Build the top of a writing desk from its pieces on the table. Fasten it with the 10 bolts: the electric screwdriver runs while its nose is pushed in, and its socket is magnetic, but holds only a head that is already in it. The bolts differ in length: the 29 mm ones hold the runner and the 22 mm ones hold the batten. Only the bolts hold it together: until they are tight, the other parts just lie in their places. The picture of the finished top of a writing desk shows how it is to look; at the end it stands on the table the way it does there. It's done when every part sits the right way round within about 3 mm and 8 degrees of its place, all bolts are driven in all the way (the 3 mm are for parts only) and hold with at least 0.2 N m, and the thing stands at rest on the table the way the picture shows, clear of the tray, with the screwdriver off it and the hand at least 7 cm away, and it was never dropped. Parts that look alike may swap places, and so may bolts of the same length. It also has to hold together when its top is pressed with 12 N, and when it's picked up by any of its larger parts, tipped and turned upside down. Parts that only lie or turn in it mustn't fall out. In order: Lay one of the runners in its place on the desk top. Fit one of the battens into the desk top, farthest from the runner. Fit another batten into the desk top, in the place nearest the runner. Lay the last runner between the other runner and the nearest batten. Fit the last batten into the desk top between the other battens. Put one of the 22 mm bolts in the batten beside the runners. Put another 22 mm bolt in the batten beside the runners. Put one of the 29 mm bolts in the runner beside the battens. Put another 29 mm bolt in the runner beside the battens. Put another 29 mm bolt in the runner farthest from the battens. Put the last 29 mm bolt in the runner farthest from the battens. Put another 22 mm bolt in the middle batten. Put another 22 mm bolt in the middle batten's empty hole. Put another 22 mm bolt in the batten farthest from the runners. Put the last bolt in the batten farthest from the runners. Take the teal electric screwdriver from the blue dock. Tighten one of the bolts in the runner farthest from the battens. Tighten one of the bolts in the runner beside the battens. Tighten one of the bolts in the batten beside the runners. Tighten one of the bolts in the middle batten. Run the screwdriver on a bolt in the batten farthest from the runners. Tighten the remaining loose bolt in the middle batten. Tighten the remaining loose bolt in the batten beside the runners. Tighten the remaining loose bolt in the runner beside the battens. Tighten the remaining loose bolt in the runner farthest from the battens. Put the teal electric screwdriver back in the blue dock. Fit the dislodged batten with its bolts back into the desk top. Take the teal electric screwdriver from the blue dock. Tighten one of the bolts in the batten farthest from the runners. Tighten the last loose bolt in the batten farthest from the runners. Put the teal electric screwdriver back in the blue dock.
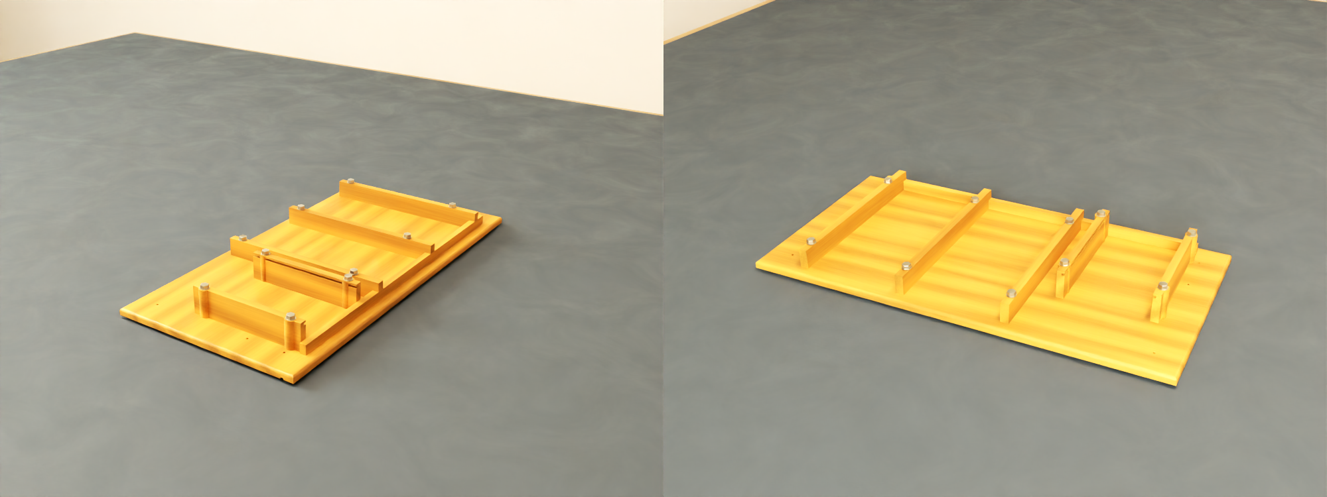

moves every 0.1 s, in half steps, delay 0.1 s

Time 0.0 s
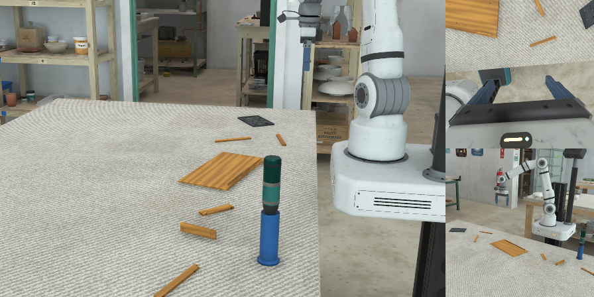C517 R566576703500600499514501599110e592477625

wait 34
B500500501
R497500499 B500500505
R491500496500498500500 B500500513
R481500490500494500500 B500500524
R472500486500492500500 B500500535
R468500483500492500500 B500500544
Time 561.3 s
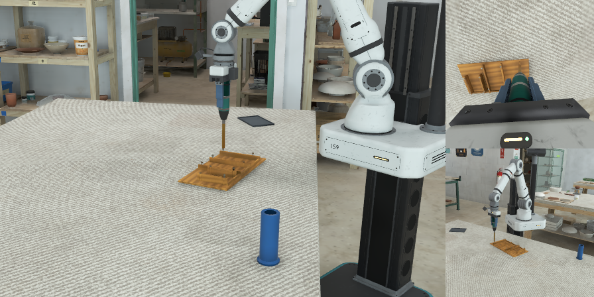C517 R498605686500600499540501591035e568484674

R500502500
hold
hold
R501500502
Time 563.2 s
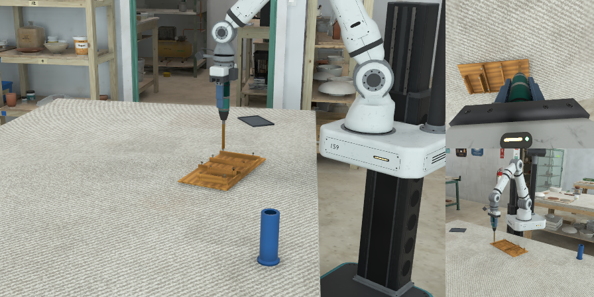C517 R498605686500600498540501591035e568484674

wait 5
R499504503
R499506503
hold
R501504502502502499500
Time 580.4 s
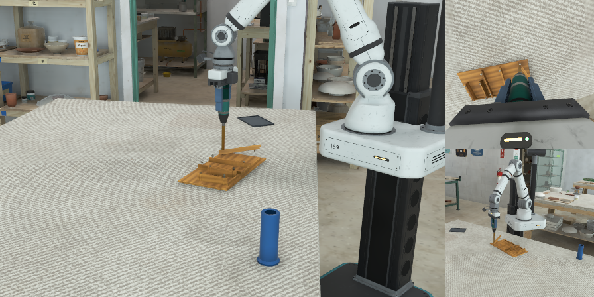C517 R498608687500600500550500586035e566484674

R502506499
hold
hold
R500508500497502499500
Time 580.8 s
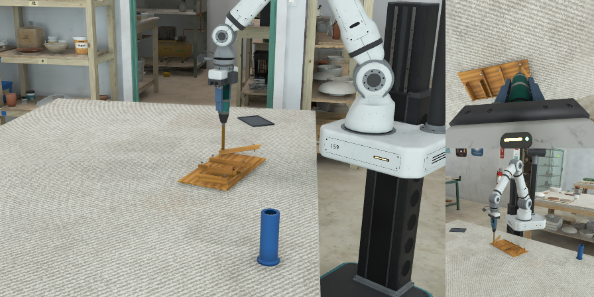C517 R498608687500600500550500586035e566484674

hold
hold
R501508497500500500500
hold
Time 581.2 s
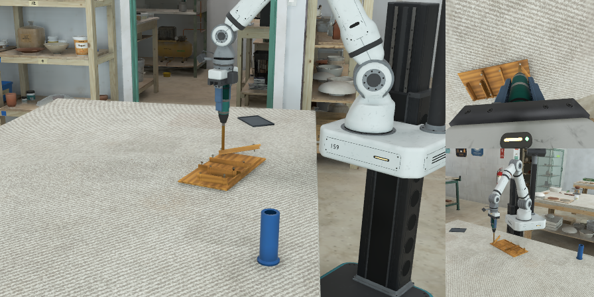C517 R498608687500600499551501586035e566484675

hold
hold
hold
hold
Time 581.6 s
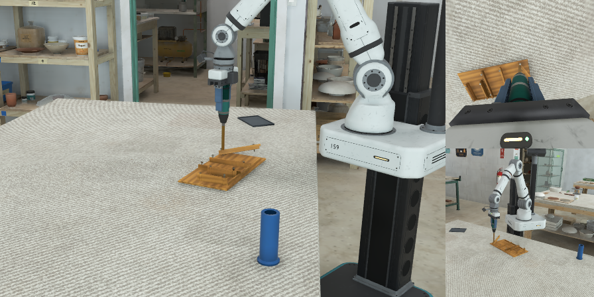C517 R498608687499600500551500586035e566484674

hold
hold
hold
hold
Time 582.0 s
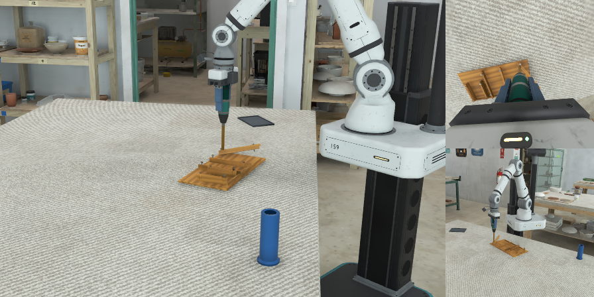C517 R498608687499600500551500586035e566484674

hold
hold
hold
hold
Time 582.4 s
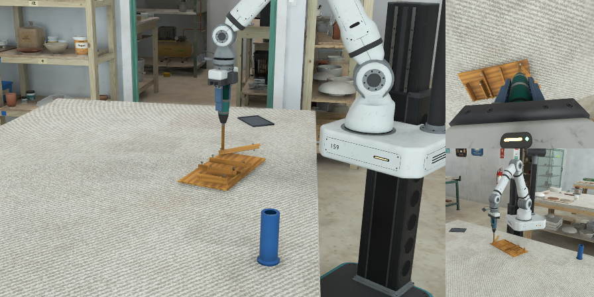C517 R498608687499600500551500586035e566484674

hold
hold
hold
hold
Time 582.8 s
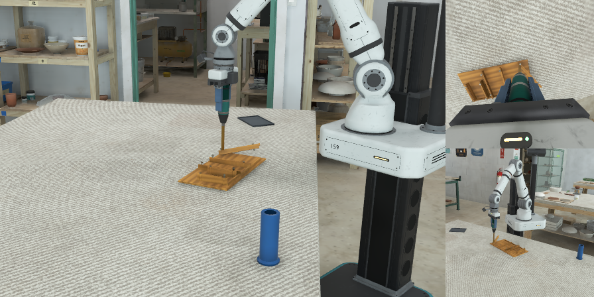C517 R498608687499600500551500586035e566484674

hold
hold
R500500500500502500500
R500502500
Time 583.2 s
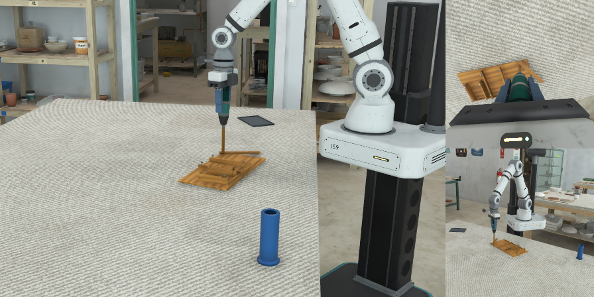C517 R498609687500600499551501586035e565485675

R500506500
R500508500
R502510499
hold
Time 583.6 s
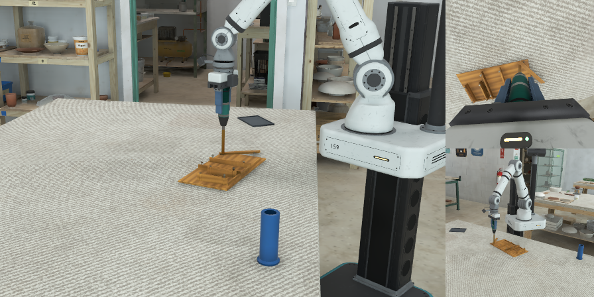C517 R498611687500600499552501586035e564485675

R500506500
hold
R503508501
R503508501499502498500
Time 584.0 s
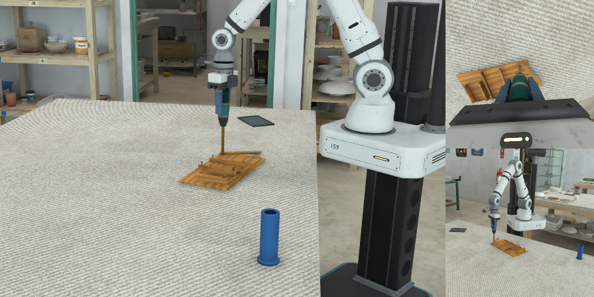C517 R498611687499600499552501586035e564485675

hold
hold
R502508499
hold
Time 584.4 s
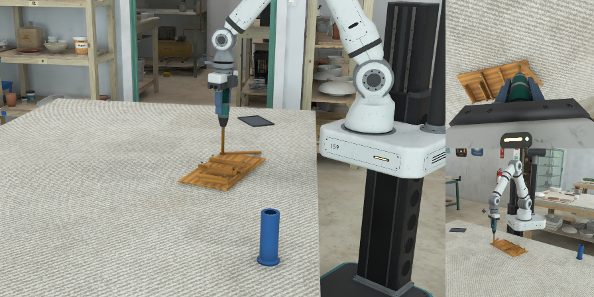C517 R498611687499600499552501585035e564485675

hold
hold
hold
R502508499
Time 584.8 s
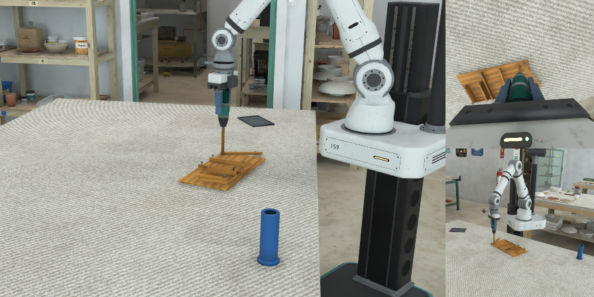C517 R498611687500600499552501585035e564485675

R502508499500502500500
hold
hold
hold
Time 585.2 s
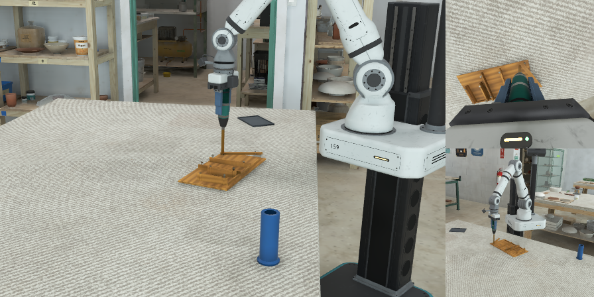C517 R498611687499600499553501585035e564485675

hold
hold
hold
hold
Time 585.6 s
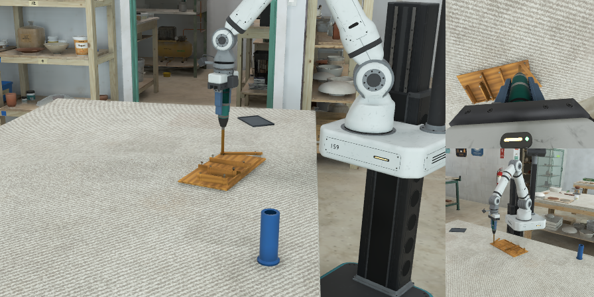C517 R498611687499600499553501585035e564485675

hold
hold
hold
hold
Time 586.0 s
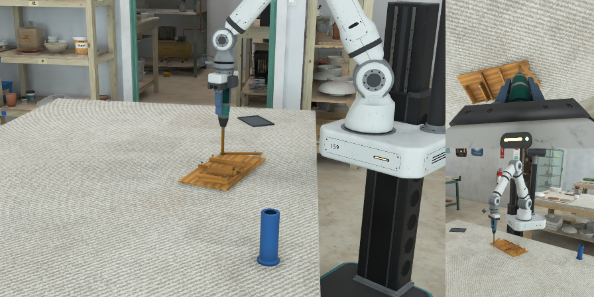C517 R498611687499600499553501585035e564485675

hold
hold
hold
hold
